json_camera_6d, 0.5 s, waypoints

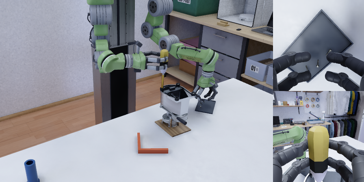R 122 -139 1368, 97 -4 26, 25 44 -86, 26, tips 19 -21 146, 18 21 145, -18 21 146, -18 -21 145. L 376 50 1686, -1 89 46, -92 16 -34, 24, tips 18 20 131, 18 -20 131, -18 -20 131, -18 19 131. Base. Camera 1597, 1 -89 -45
{"right": {"position": [0.122, -0.139, 1.368], "rotation": [0.076, -0.898, -0.434, 0.251, 0.439, -0.863], "gripper": 0.026, "thumb": [0.019, -0.021, 0.146], "index": [0.018, 0.021, 0.145], "middle": [-0.018, 0.021, 0.146], "ring": [-0.018, -0.021, 0.145]}, "left": {"position": [0.376, 0.050, 1.686], "rotation": [0.380, 0.427, -0.821, -0.925, 0.161, -0.344], "gripper": 0.024, "thumb": [0.018, 0.020, 0.131], "index": [0.018, -0.020, 0.131], "middle": [-0.018, -0.020, 0.131], "ring": [-0.018, 0.019, 0.131]}, "base": [0.000, 0.000, 0.000]}

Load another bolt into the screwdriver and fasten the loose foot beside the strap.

{"right": {"position": [0.122, -0.136, 1.372], "rotation": [0.080, -0.896, -0.437, 0.250, 0.443, -0.861], "gripper": 0.011, "thumb": [0.018, 0.011, 0.129], "index": [0.017, -0.024, 0.118], "middle": [-0.019, -0.025, 0.117], "ring": [-0.019, 0.024, 0.117]}, "left": {"position": [0.376, 0.051, 1.685], "rotation": [0.380, 0.428, -0.820, -0.925, 0.161, -0.344], "gripper": 0.024, "thumb": [0.018, 0.020, 0.132], "index": [0.018, -0.020, 0.131], "middle": [-0.018, -0.020, 0.131], "ring": [-0.018, 0.020, 0.131]}, "base": [0.000, 0.000, 0.000]}
